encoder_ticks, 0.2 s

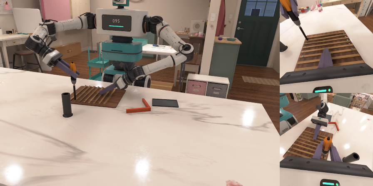R joints 81 32 -92 60 -41 77 -91, 521 -72 163, -26 74 -62, 94 33 0, 27. L joints 52 50 -90 106 -72 21 -60, 398 12 31, 13 -84 -53, -99 -15 0, 0. Torso joints 348. Base. Camera 1453 561 495, -89 -26 -37, -30 95 4
2974,2411,1004,2736,1585,2923,1013,27,2635,2618,1029,3256,1228,2287,1370,0,348,0,0,2048

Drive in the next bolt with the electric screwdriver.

2968,2410,1004,2733,1585,2920,1007,0,2637,2617,1027,3253,1226,2289,1373,0,348,0,0,2048
